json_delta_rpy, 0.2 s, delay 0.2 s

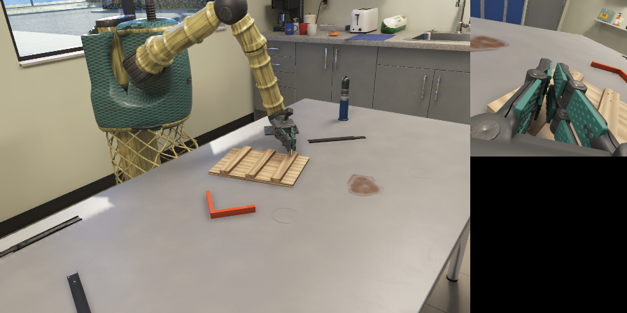R 727 -450 829, 31 -94 -12, -95 -31 1, 6. Base. Camera 831 -1718 1374, -22 88 -42, 98 21 -6

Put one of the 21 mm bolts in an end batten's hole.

{"arm": {"position": {"x": 0.0, "y": -0.1, "z": -1.0}, "rotation": {"roll": 0.0, "pitch": -0.2, "yaw": -0.3}, "grip": 0.05}}
